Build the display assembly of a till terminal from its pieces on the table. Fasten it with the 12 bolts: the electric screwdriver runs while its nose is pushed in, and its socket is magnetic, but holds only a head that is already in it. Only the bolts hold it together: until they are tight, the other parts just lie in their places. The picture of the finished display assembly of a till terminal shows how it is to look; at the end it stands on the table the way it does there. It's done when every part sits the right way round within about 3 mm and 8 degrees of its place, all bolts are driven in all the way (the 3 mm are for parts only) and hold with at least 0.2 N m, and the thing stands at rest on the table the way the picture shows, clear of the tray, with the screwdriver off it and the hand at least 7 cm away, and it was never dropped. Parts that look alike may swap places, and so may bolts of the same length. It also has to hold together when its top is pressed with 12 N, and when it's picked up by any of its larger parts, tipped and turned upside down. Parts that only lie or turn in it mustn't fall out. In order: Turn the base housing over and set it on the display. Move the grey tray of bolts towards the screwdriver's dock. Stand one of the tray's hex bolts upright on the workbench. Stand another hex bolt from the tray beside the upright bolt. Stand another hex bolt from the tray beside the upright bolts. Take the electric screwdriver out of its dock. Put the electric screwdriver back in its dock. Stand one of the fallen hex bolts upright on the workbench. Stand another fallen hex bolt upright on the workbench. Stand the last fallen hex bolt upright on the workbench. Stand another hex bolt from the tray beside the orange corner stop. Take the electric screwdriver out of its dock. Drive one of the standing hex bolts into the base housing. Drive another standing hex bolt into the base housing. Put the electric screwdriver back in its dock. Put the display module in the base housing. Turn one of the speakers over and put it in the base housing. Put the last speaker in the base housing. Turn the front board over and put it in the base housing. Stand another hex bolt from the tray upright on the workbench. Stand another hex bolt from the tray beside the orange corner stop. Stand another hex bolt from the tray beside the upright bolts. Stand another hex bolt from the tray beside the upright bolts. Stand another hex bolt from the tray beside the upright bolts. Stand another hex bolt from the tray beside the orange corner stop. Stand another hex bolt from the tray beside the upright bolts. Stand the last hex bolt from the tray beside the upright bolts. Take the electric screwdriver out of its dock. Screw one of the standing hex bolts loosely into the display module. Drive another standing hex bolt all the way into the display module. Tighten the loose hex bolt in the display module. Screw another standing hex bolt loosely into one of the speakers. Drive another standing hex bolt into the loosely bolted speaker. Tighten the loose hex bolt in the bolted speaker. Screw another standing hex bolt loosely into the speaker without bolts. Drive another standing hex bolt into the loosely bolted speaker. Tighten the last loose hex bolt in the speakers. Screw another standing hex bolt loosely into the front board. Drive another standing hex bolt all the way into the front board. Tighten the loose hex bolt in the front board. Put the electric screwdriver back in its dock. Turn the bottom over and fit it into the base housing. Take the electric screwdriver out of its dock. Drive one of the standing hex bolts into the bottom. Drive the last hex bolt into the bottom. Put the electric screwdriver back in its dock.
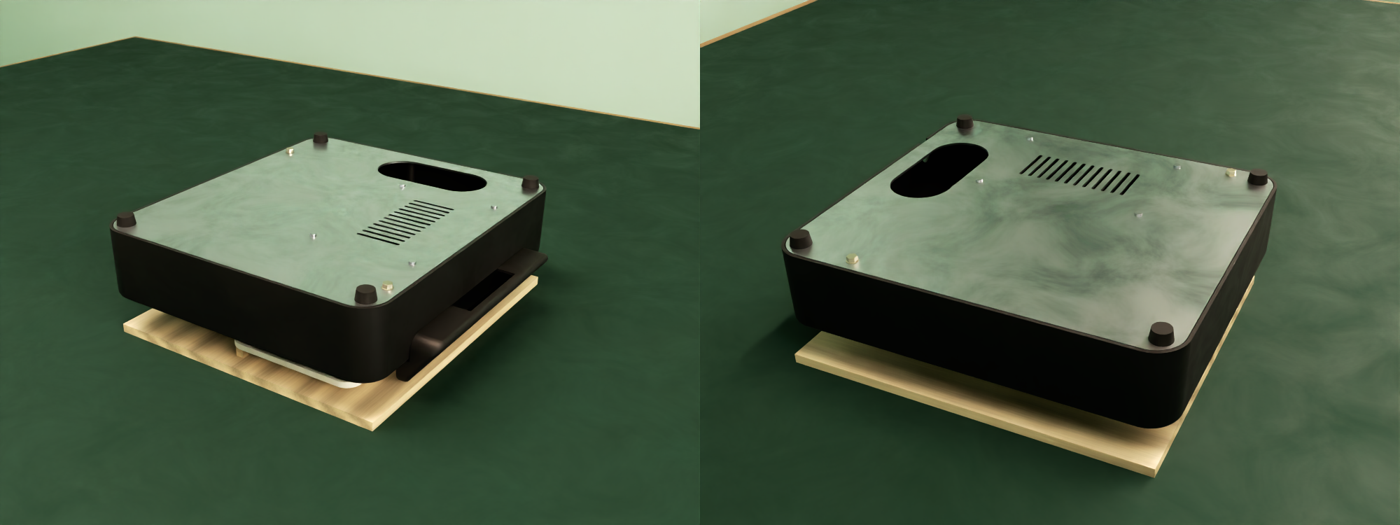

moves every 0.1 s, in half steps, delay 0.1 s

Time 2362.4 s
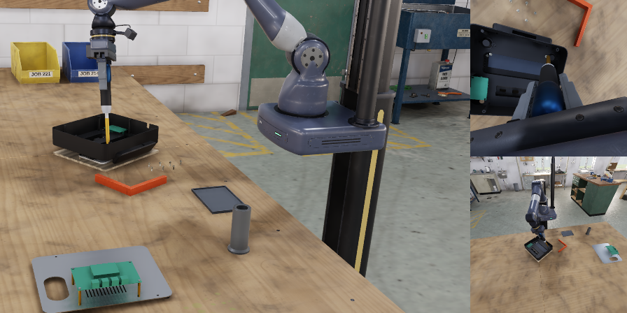C520 R420615691509596472496472404035e490528720

R513464466526500511500
R513466464526500511500
R513470466526500511500
R513474472522500509500
R508484486510500504500
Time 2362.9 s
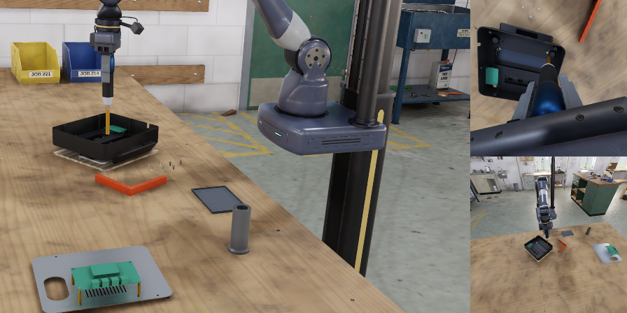C520 R423607682500600497498497400035e498522710

hold
hold
hold
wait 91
R504496502
R512496502500496500500
